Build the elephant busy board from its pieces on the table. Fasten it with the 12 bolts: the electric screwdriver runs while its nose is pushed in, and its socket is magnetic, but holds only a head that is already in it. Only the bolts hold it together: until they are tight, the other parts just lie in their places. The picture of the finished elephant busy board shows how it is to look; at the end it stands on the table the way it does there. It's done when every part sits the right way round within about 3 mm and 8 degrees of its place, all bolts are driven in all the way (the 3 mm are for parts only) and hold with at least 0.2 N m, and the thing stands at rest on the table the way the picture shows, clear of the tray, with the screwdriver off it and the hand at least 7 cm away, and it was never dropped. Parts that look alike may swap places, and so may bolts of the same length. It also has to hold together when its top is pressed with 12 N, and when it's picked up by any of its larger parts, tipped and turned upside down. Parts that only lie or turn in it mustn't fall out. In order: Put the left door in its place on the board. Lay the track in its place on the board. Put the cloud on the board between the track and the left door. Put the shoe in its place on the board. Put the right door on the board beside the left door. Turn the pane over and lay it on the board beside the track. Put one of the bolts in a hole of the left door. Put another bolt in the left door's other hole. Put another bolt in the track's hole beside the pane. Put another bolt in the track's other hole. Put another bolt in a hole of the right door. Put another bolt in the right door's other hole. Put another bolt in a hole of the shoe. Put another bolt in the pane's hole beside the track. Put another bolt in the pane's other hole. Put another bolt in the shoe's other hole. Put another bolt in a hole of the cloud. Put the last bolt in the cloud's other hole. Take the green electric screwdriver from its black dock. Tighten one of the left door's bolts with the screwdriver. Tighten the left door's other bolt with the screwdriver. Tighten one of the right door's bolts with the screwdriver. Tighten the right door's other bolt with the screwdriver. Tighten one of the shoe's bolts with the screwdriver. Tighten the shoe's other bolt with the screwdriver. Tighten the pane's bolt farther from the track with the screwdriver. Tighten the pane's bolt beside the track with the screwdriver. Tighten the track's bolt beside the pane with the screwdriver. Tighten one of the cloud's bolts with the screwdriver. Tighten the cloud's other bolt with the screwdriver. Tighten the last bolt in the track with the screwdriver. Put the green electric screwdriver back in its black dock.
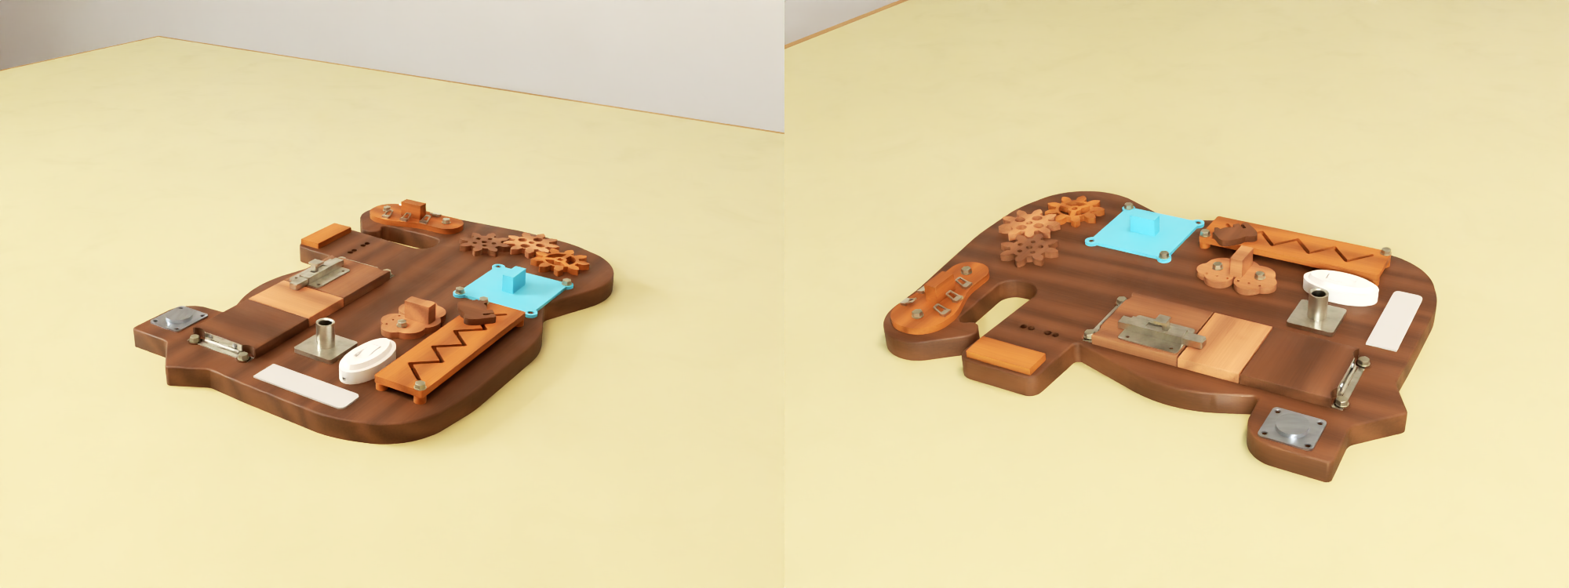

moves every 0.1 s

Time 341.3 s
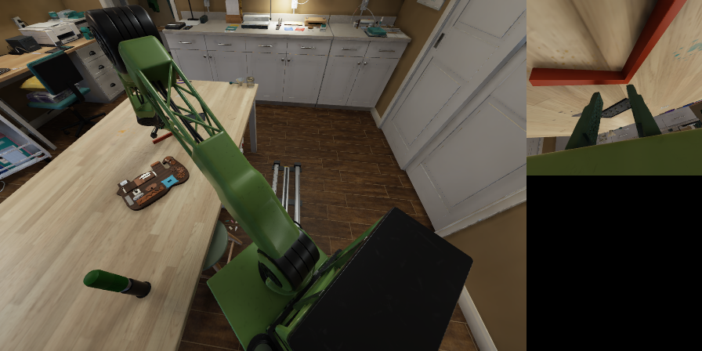C552 R362672479503580560403487521040e416535384

R502501547514490499500
R503501546514491499500
R502502545514491499500
R501501545515490500500
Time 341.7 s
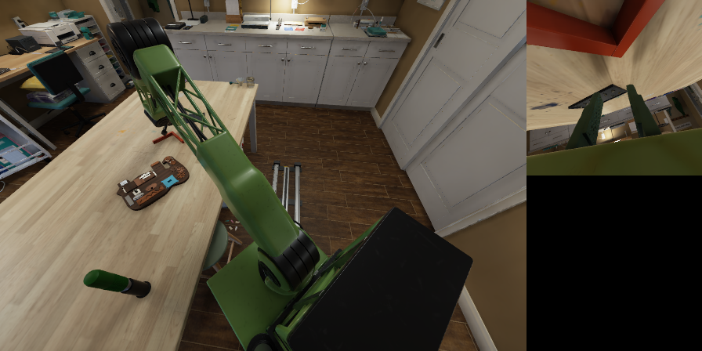C552 R363672498495566575401487505040e418542392

R501501545514490500500
R500501544514490500500
R501501545514489500500
R501502545514489501500
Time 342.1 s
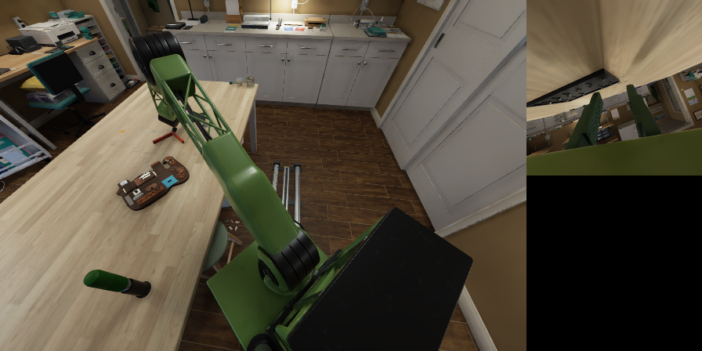C552 R363672517483551585402488487040e421551402

R501502537512491501500
R500501527509493501500
R501500515506496501500
hold
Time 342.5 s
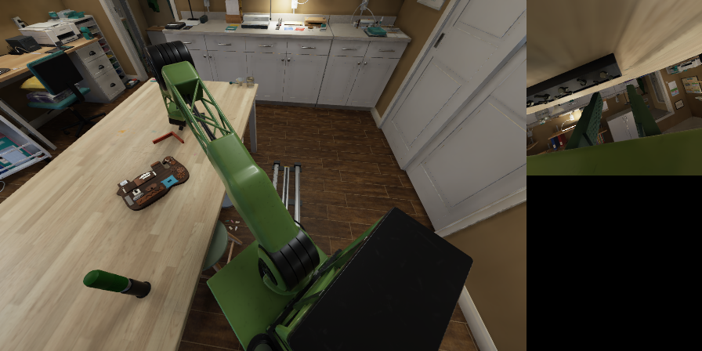C552 R364673526476541588403489478040e425559410

hold
hold
hold
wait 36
R499501500500499500470
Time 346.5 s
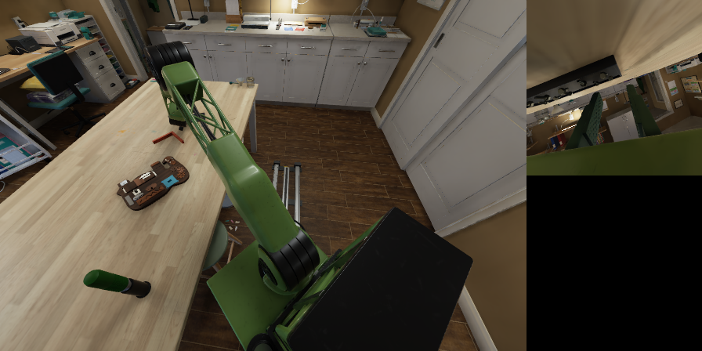C552 R364673526475540588403489478040e425559410

R498503500500497500500
R498504500500496499500
R497504499500495500500
R497504499500496500500
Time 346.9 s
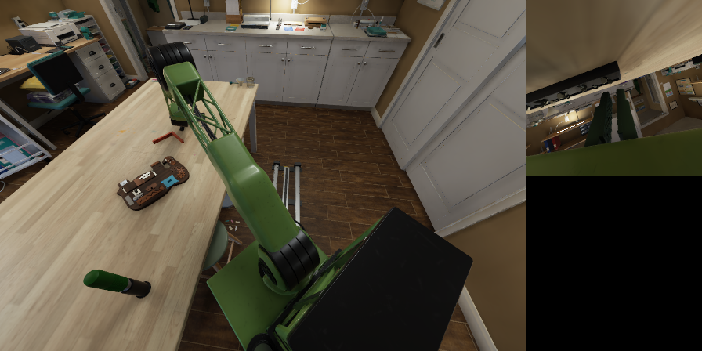C552 R363674526472540587404489474010e425560411

R499507500
R500508500
R501507501
R501503501
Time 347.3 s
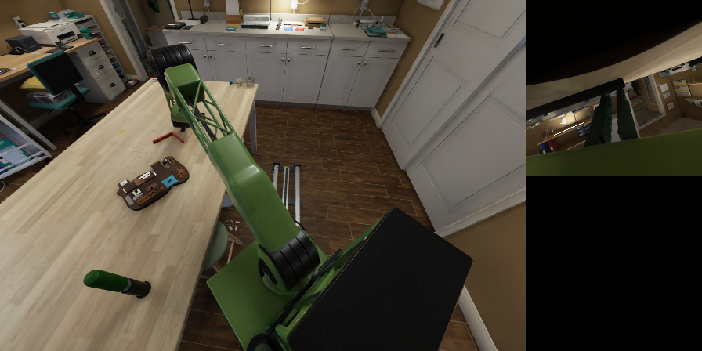C552 R363677526470541586405489471010e425562412

R500501500
hold
R500500500
hold
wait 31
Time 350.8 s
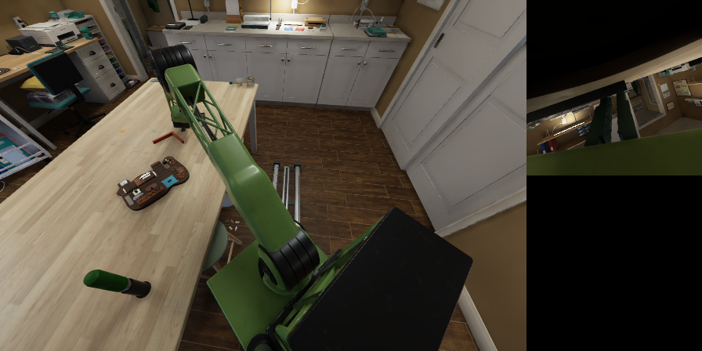C552 R363677526470540586405489471010e425562412

R499499500500500500490
hold
R500500500
hold
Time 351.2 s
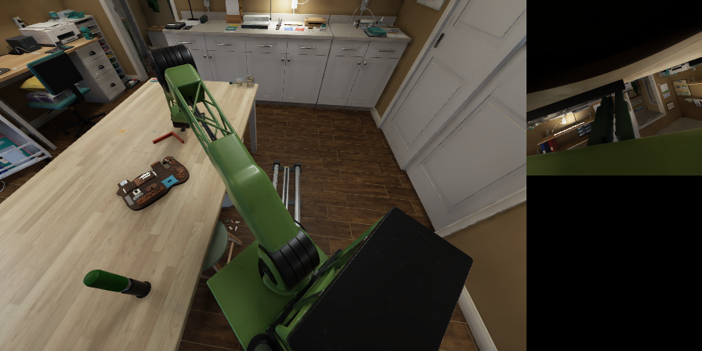C552 R363677526470540586405489471006e425562412

hold
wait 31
R500493500
R500480499
R500473491497502500500
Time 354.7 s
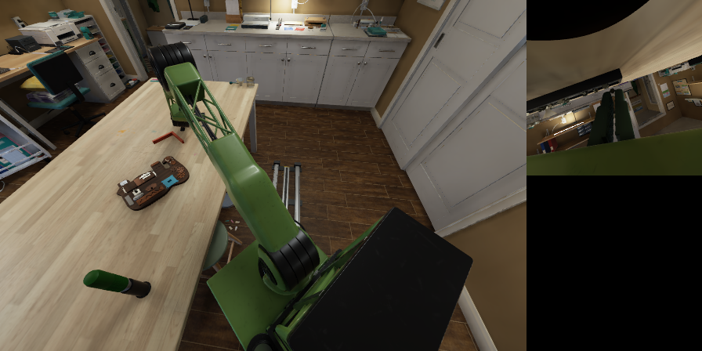C552 R363673526470540586405489471006e426559411

R501478477493505499500
R501487465490508499500
R501496456488509498500
R501502453486510498500
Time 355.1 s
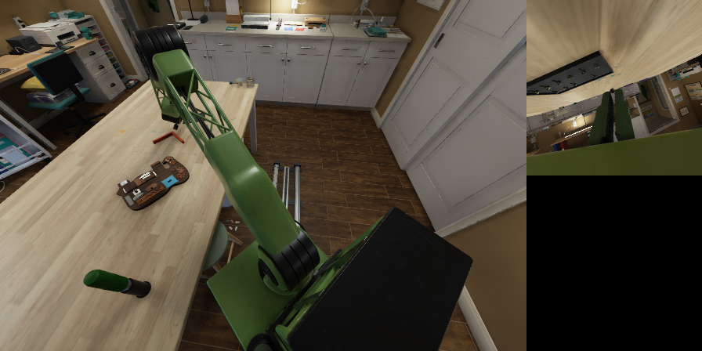C552 R363667513478551583402487482006e424547401

R501503452486511499500
R502503452486511499500
R502502453486510499500
R502502453486510499500
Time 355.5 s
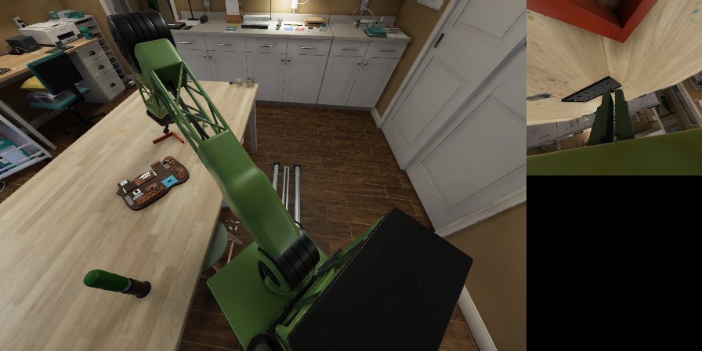C552 R364668493490567574401486500006e421538391

R502503452486510500500
R502504450486510500500
R502503449485510500500
R502504446485511501500
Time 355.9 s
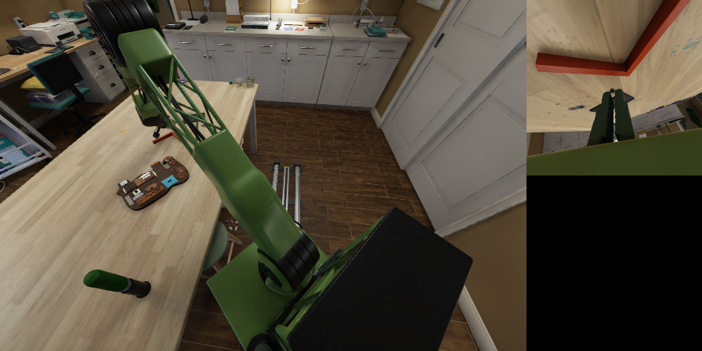C552 R364669473500580560402487516006e419530382

R502503445484511502500
R501503444484511502500
R502504445484511502500
R501503445484510503500
